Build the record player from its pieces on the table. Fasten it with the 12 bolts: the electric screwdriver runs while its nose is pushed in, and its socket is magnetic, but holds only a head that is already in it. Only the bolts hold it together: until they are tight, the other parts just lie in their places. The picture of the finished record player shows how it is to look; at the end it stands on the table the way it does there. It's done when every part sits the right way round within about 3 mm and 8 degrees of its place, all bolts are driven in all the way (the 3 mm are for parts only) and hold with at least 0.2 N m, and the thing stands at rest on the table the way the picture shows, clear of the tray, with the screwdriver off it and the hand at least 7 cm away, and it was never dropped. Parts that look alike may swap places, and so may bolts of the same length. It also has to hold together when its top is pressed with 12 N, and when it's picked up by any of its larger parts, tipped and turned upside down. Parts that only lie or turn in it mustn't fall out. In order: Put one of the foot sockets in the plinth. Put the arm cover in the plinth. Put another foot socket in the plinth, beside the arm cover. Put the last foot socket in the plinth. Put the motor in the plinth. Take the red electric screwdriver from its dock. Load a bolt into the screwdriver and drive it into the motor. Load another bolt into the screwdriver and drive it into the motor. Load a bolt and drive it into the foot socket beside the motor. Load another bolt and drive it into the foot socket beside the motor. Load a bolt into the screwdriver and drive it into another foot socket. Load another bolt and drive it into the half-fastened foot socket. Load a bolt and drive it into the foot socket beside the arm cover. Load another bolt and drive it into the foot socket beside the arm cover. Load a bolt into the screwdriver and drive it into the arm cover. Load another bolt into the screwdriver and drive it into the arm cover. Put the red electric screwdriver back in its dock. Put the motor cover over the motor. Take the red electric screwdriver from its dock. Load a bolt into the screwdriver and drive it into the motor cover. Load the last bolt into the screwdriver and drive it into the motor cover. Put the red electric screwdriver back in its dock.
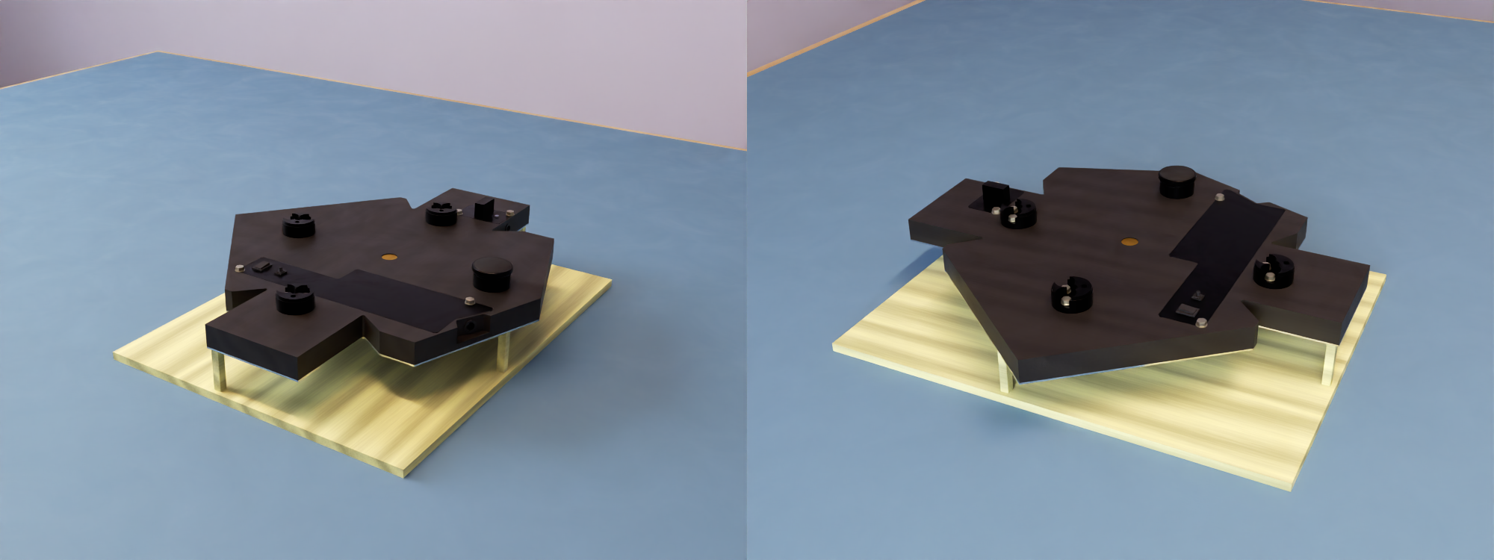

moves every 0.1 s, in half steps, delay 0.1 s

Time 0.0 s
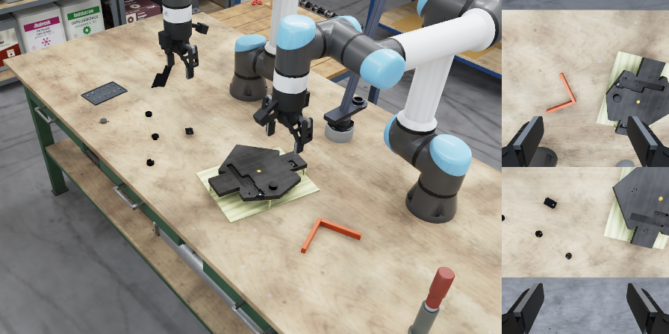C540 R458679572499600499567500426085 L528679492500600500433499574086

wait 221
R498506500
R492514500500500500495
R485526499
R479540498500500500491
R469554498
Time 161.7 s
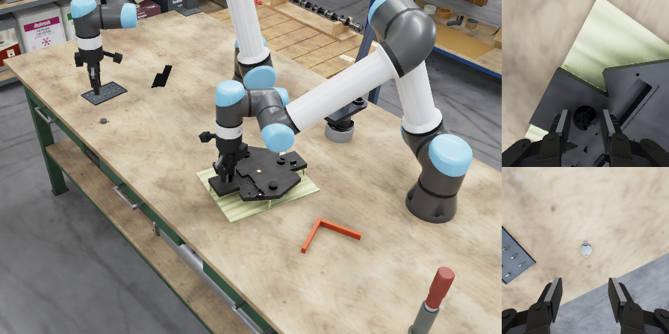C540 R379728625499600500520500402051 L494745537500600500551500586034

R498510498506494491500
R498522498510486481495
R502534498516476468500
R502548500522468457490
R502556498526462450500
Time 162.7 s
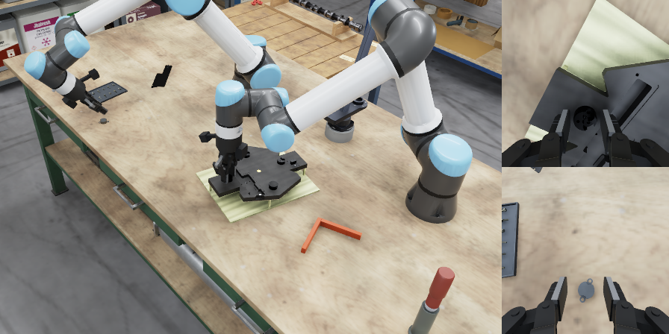C540 R379748624548577542564502423041 L494745537500600500551500586034

R498538502508490488500
R500530502
R500520500
R500512498500500500500
R502510500
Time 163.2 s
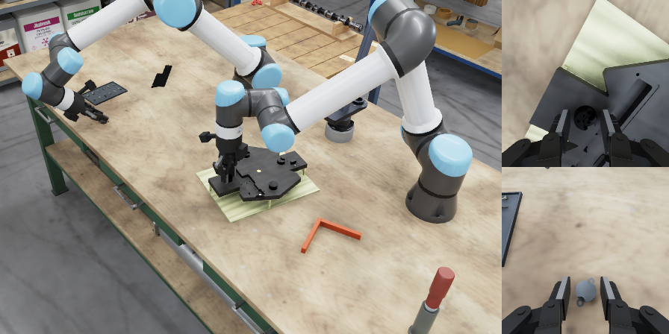C540 R379756625551571549569500428034 L494745537500600500551500586034

R502506500
hold
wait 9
R500500500500500500467
hold
hold
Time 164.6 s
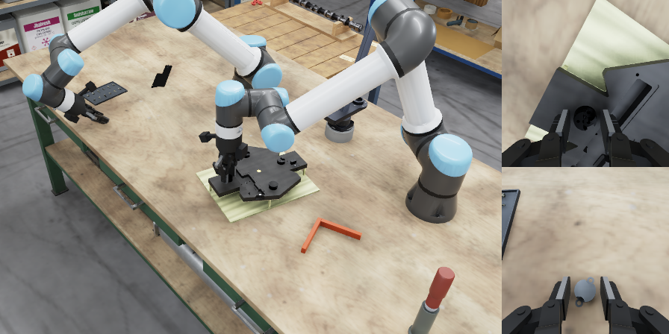C540 R379757625551571549569500428032 L494745537500600500551500586034

hold
hold
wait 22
R500496500 L500496500
R500490500 L502492500
R500478498 L504480497
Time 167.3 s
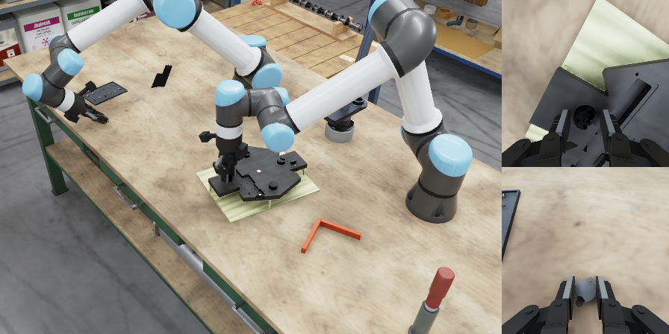C540 R379757625551571549569500428023 L494745537500600500551500586034

R504464497500498500500 L505470495500498500500
R511454494498492500500 L514458487500492500500
R520448488494486501500 L526454476500488500500
R537448480490476500500 L539452461500482500500
R552452473485466499500 L549458451502474498504
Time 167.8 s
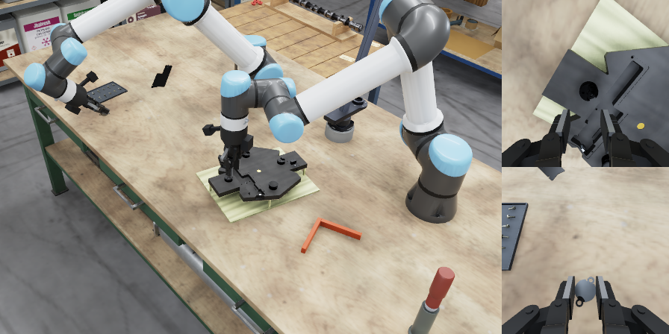C540 R382746622546573550574498433023 L498735533500600500545500589034

R568460465482454500500 L559462441502470498500
R581466458478446503500 L565468431500466500500
R589472455476442503500 L571472428500464500500
R591476454476442501500 L571474428500464498500
R591476454476442501500 L573472428500464498500
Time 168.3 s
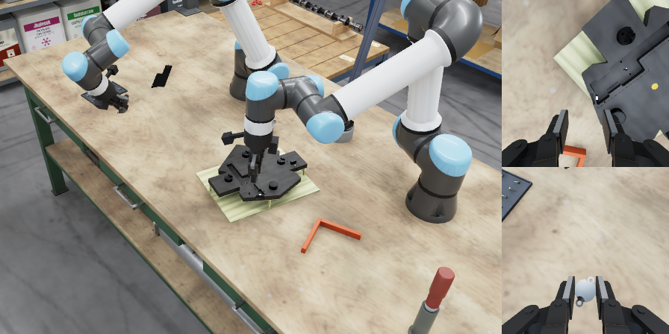C540 R403737612522583552596490475023 L515725515499600501516499599038

R589478455476442501500 L572474432500464498505
R586478453478440501500 L574474431498462498500
R585478449478438501500 L575476427498462498500
R585482447480436502500 L574476425500464498500
R587488445484434503500 L574474425500464498500
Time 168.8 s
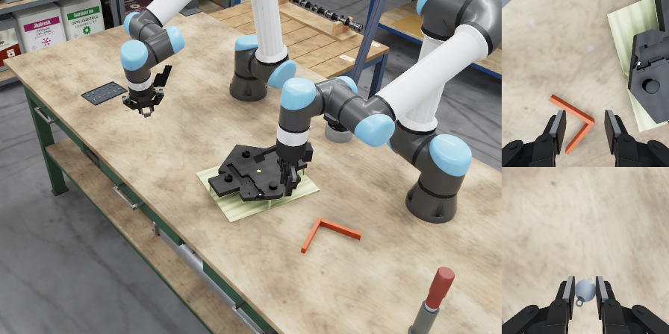C540 R426731599495592538594491533023 L535718496499600501482499598043

R586492443487432505500 L570472426500464498500
R586492443487430507500 L571472428500462498505
R586494443488430509500 L573474430500462498500
R588496443489428508500 L575474429500464498500
R586498443491430508500 L575476427500464498500
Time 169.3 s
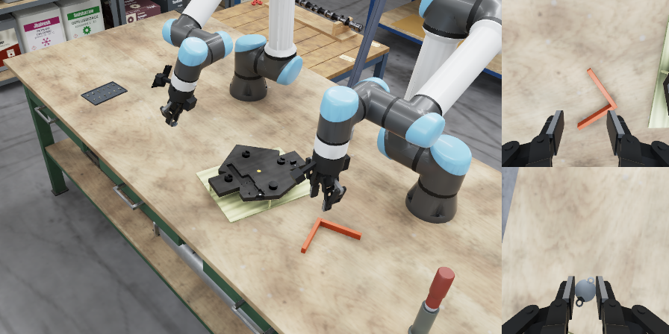C540 R450729584471594516554502584023 L555711477499600501449499586048

R583500440492432510500 L575476427499464496500
R581502436491434514500 L573474428499464496500
R580506434491436516500 L569472428498464498506
R581510430494436520500 L570472426498464498500
R583512427494436522500 L572474424500462498500
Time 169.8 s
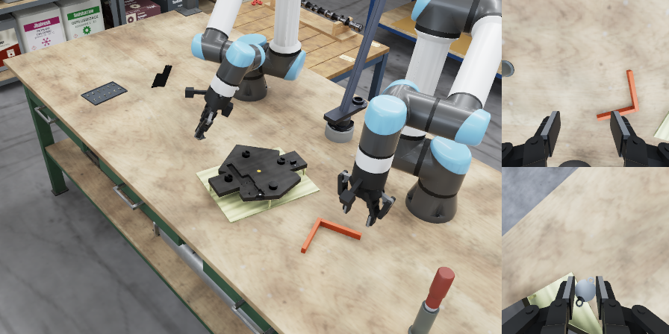C540 R472729567457589488494511599023 L574704457499600500424499565054

R581514430492438522500 L574476425500462498500
R580514432492438522500 L575476427500464498500
R576516435494440522500 L573476430500464498500
R577518437494442522500 L571474428500464498500
R570520442494448520500 L571474430500466498500
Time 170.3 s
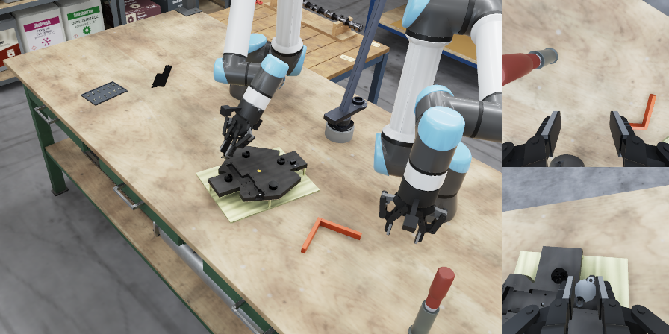C540 R494732549454579458439507579023 L594697438499600500406499535054

R561526450493456516500 L568474433500466498500
R545530462496468511500 L559478441500470498500
R529532473497478507500 L549482451500476500507
R515530485498486502500 L537486462500482500500
R505528493 L523492475500488498500
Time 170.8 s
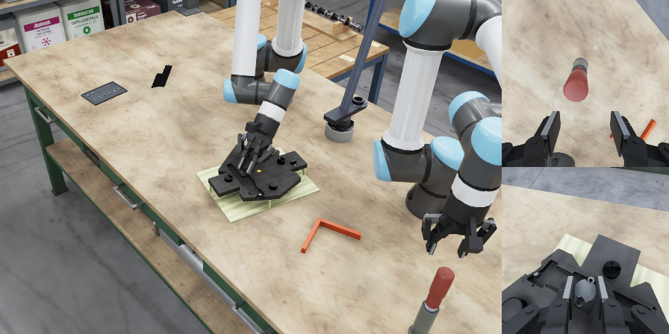C540 R507739538462572442417500555023 L610691422499600500400499508062

R500522498 L512496487498494498500
R500516500
R500508500
hold
hold
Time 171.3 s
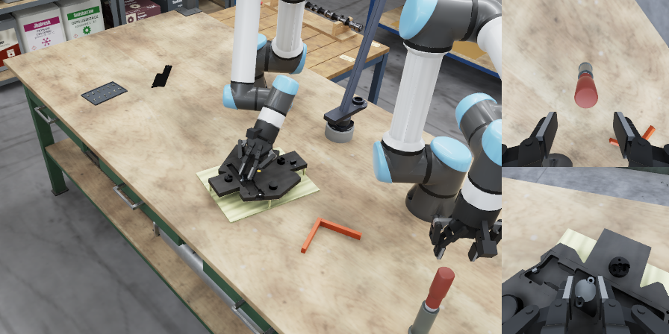C540 R507743538462572441416500554023 L612690419500600500400500504061

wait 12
R500502500
R500504500
R500506500
R500508500
R500510500
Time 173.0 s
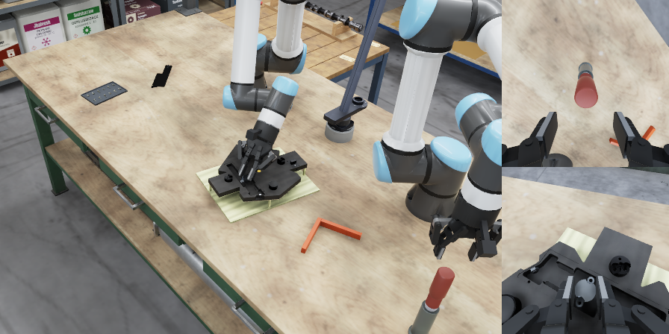C540 R507744538462572441416500554023 L612690419500600500400500504061

R500508500
R500506500
R500504500
hold
hold
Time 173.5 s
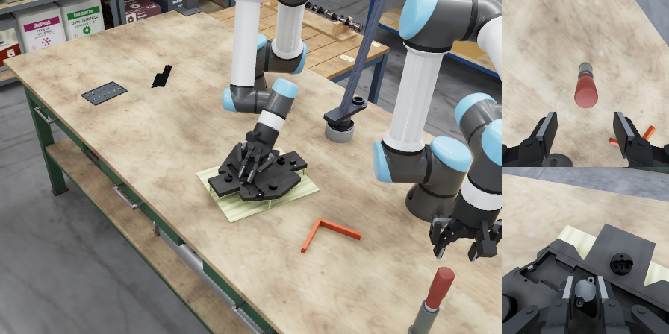C540 R507746538462572441416500554023 L612690419500600500400500504061

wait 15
R500502500
hold
R500502500
R500502500
R500504500
R502504500
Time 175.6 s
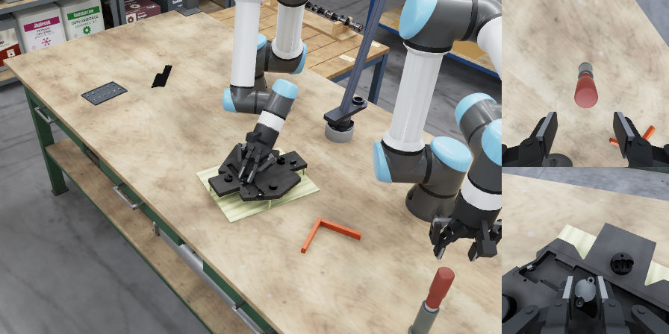C540 R507746538462572441416500554023 L612690419500600500400500504061

hold
hold
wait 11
R500502500500500498514
R500502500500500498506
R500500500500500500500
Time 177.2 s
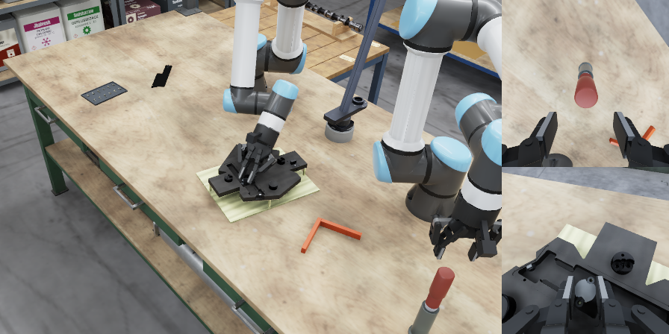C540 R507747538462572441416501554028 L612690419500600500400500504061

hold
R500500500
hold
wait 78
R500498500 L500506500
R500494500 L502516500
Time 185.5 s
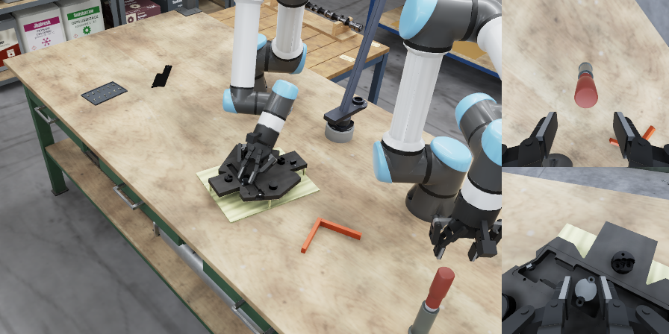C540 R507747538462572441416501554029 L612690419500600500400500504061

R498484502 L502528498
R496474503500502498500 L500538498
R491466508499506496500 L498546498
R481460516499510494500 L498554498
R469462527498518490500 L498554498500500500503
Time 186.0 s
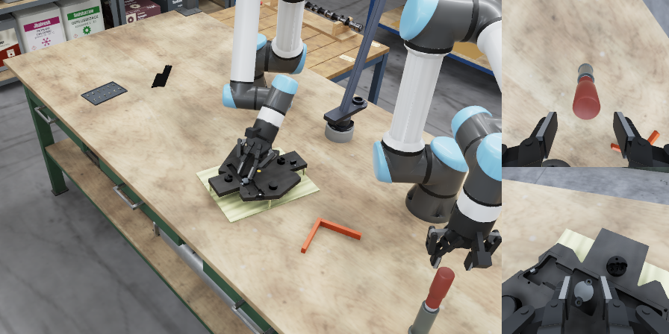C540 R506742539462572442417502556029 L612699419500600500400500504061

R457466540497528484500 L498550500
R446474552495536478500 L498544500498500500494
R435486561495542477500 L498534500
R428496568495548475500 L500526500
R425498571493552475500 L500518502
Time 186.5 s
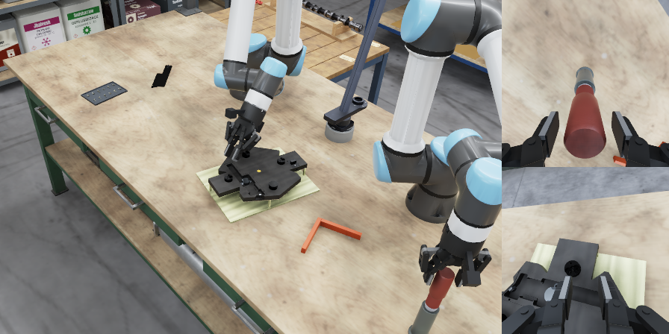C540 R494734550459576449436517575029 L612711419499600500400499504059

R425498571493554475495 L500510500
R423498573493556475500
R423500571493558475500 L500502500
R425500569491560477500
R423500571492562479500
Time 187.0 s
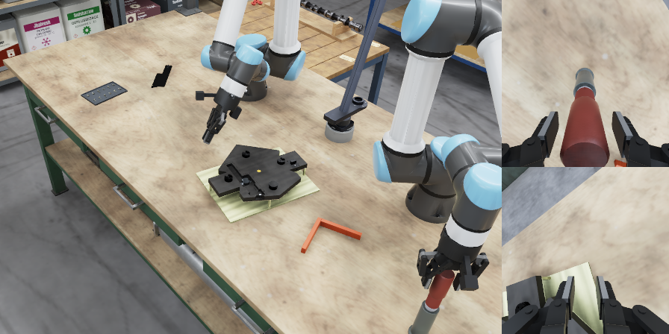C540 R474734570457583463486534593024 L612714419499600499400499504059

R424500567490562482500
R426502565490562482500
R426504565490564482500
R424502565490566482495
R422500567488566484500
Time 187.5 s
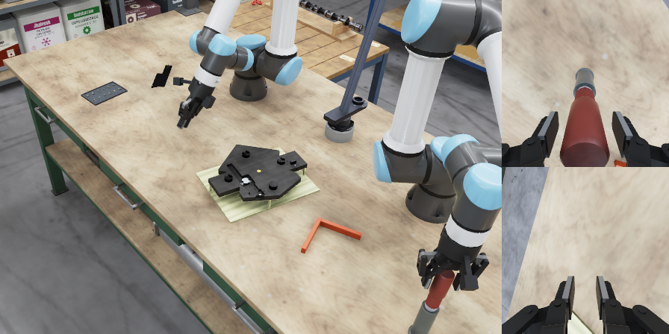C540 R453735588457588479545540579024 L612714419499600499400499504059

R421498572488566484500
R424498575489566486500
R426498575489566486500
R425498573489566486500
R423498573489568488500
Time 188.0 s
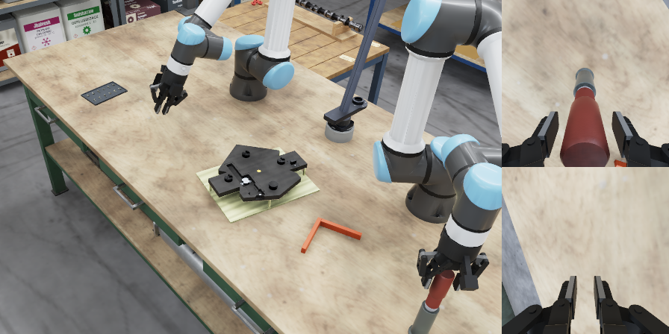C540 R433735608463593493587537533019 L612714419499600499400499504059

R425502571490568490500
R425502571490566490496
R425500573490566490500
R425498571490566490500
R423498569490564490500
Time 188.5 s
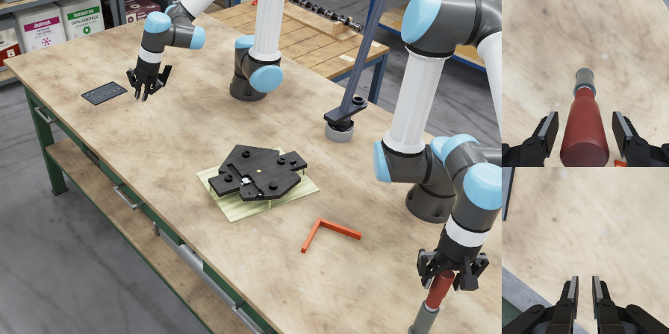C540 R414735627473596502592526471015 L612714419499600499400499504059

R423500569490562492500
R423502569490564492500
R422502567490562492500
R422500565492560491500
R422500567492560491500
